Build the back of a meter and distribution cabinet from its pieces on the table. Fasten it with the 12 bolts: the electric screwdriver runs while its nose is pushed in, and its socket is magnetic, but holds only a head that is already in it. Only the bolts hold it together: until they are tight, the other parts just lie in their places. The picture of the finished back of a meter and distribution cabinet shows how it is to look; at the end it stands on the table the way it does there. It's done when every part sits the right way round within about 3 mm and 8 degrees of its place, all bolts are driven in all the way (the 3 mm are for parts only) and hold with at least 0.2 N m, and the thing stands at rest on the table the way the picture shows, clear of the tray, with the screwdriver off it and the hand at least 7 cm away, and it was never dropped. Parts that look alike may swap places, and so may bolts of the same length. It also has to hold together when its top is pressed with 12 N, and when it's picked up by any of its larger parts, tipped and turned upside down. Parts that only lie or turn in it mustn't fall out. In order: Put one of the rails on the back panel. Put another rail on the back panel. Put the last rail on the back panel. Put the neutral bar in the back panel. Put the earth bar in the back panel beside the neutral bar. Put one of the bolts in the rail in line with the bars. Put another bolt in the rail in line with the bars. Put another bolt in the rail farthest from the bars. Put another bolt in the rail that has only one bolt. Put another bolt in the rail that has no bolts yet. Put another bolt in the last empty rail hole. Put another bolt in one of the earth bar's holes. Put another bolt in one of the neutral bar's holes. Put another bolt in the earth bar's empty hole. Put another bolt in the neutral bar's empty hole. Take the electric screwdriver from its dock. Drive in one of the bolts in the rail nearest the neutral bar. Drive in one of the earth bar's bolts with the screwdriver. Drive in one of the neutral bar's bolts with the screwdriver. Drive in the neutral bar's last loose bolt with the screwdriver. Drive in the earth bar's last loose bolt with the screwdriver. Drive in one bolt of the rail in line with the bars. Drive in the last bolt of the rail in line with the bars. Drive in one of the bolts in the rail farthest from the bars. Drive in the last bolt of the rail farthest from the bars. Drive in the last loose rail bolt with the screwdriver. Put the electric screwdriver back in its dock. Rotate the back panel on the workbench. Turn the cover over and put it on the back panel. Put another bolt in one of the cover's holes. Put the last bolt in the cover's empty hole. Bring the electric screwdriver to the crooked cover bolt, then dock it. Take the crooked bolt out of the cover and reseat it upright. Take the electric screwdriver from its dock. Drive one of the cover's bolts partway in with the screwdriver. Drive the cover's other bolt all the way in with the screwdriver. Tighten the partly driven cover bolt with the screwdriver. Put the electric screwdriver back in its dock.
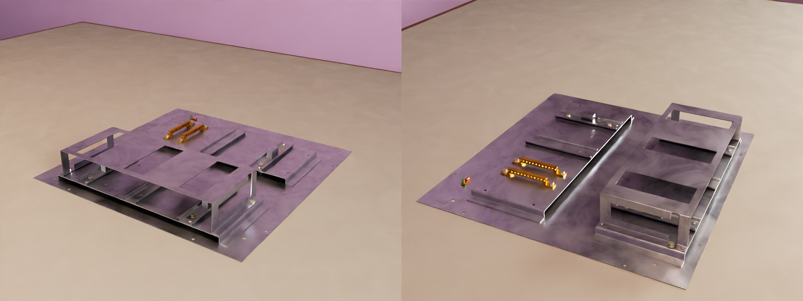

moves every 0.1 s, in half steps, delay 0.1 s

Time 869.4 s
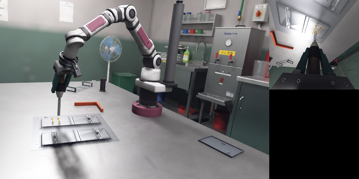C513 R420557464466587535424496435033

R484508531
R491510517
R497508510
hold
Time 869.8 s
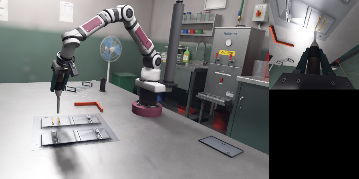C513 R416559471468587537424499435033

hold
R500498498
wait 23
R500500500
hold
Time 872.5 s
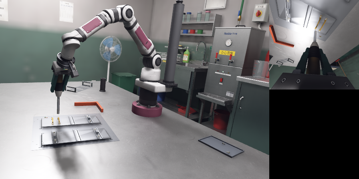C513 R416559472467587537424499435033

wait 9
R500500500
R500504500500496500500
R500510498500494500500
R500512498500494500500
